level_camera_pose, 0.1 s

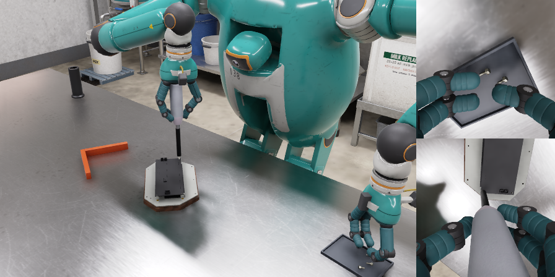R -79 448 978, -6 100 -1, -97 -6 -23, 18, tips 0 -17 143, 12 19 145, -12 16 145. L 304 588 634, -8 100 -4, 15 -3 -99, 10, tips 0 15 130, 12 -13 131, -12 -13 131. Base. Camera 608, 0 47 88, 100 1 0
R480612494494600499403494477018t500500500i500500500m500500500 L576647408492600496515497401010t500500500i500500500m500500500 B500500500

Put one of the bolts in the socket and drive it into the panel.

R480611494494600499403494477004t500526486i500474489m500480491
